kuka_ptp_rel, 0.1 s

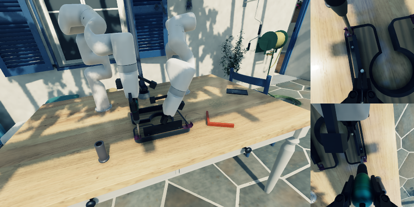R joints 2 6 22 113 -2 61 -51, 517 -138 210, 0 0 -100, 97 -25 0, 36. L joints 44 26 -17 110 43 47 -106, 515 0 92, -10 -39 -91, -97 26 0, 2. Camera 1072 -184 487, -86 22 -46, 29 95 -8

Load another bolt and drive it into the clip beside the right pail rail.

R: PTP_REL {A1 -0.01, A2 -0.13, A3 0.00, A4 -0.20, A5 0.06, A6 0.32, A7 -0.04}
R: GRIP(0.0)
L: PTP_REL {A1 -0.01, A2 -0.14, A3 -0.05, A4 0.03, A5 -0.10, A6 0.10, A7 0.05}
L: GRIP(0.0)
